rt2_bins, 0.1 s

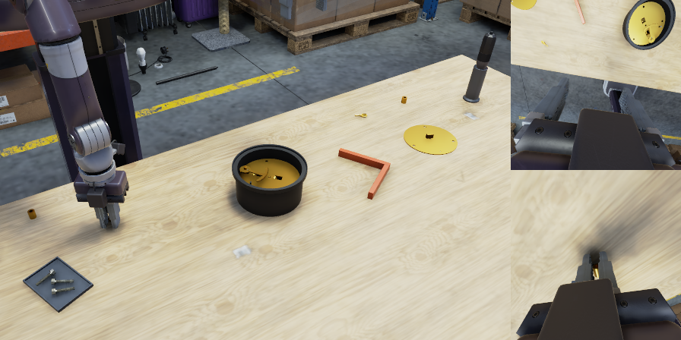R 445 -127 773, -1 0 -100, -55 -84 1, 14. L 408 387 1129, 0 0 -100, 0 -100 0, 85. Base. Camera 1266 -262 1517, -67 41 -62, 52 85 0

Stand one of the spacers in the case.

0 128 128 132 128 128 128 255 129 121 125 124 128 126 133 128 128 128
